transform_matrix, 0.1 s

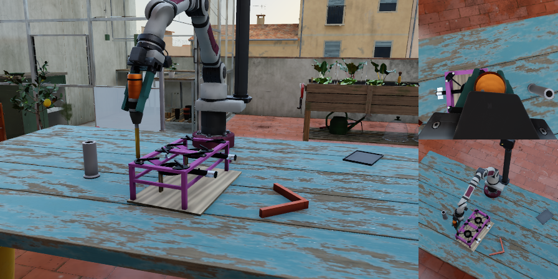R 581 -51 237, 42 -13 -90, -30 -96 0, 34. Camera 1343 339 364, -94 -25 -24, -26 97 1
matrix: 0.861 -0.295 0.415 0.581 -0.264 -0.955 -0.132 -0.051 0.436 0.004 -0.900 0.237; gripper: 0.034

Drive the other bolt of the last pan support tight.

matrix: 0.861 -0.296 0.415 0.580 -0.265 -0.955 -0.131 -0.051 0.435 0.003 -0.901 0.234; gripper: 0.000
